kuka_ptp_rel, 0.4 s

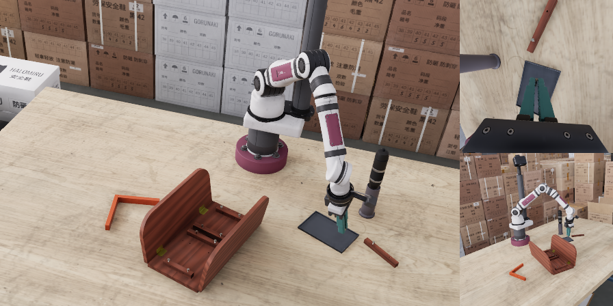R joints -34 47 92 7 59 109, 304 294 53, -26 18 -95, 92 -25 -30, 6. Camera 1606 226 1195, -79 -16 -59, -25 97 7

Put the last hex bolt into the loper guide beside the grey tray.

PTP_REL {A1 4.12, A2 4.51, A3 -4.19, A4 16.93, A5 5.48, A6 -31.45}
GRIP(0.0)
